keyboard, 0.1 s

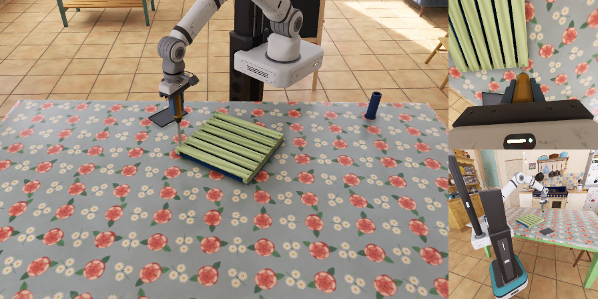R -166 712 1077, -1 100 0, -53 0 -85, 29. Base. Camera 1672, 0 64 77, 100 0 0

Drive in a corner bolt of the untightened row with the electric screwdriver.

> x20
